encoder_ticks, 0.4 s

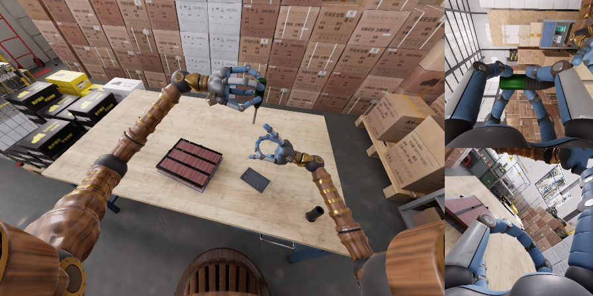R joints 91 32 -95 104 126 -59 -1, 625 -160 254, 33 93 13, 93 -35 12, 0, tips 0 -8 162, 134 0 167, 0 8 162, -135 0 167. L joints 31 56 -59 101 122 -57 -5, 638 -130 527, -18 -98 -1, -70 14 -70, 40, tips 0 31 177, 31 2 177, -1 -28 177, -29 -1 177. Torso joints 355. Base. Head 0 50. Camera 113 -1 834, 64 0 -77, 0 -100 0
3083,2411,969,3226,3481,1372,2036,0,0,-8,162,134,0,167,0,8,162,-135,0,167,2404,2684,1372,3197,3438,1402,1986,40,0,31,177,31,2,177,-1,-28,177,-29,-1,177,355,0,0,2048,2048,2618

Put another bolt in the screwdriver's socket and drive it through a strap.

3077,2401,967,3209,3526,1372,2070,0,0,-7,161,134,0,167,0,7,161,-134,0,166,2404,2683,1372,3198,3438,1402,1986,26,-3,11,166,-1,-18,157,18,3,156,2,17,157,355,0,0,2048,2047,2619
